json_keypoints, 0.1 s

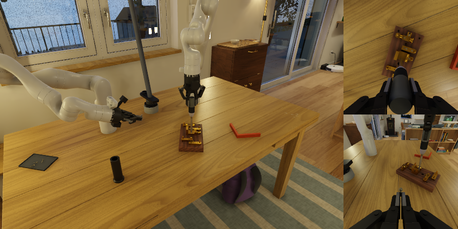R 325 -250 175, 2 90 -43, 100 -2 1, 1. L 432 5 230, 1 -1 -100, 36 93 0, 31. Camera 1186 -616 687, -73 49 -48, 57 82 -3
{"right": {"points": [322.4, -358.5, 226.5, 314.3, -249.8, 175.2, 335.7, -250.3, 175.4]}, "left": {"points": [430.7, 6.2, 350.2, 441.5, 28.9, 230.1, 423.2, -18.7, 230.3]}}

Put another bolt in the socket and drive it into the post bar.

{"right": {"points": [333.0, -332.3, 220.6, 323.2, -219.8, 178.7, 343.2, -219.8, 178.7]}, "left": {"points": [431.1, 6.5, 348.9, 435.7, 14.3, 228.8, 428.5, -4.4, 229.0]}}
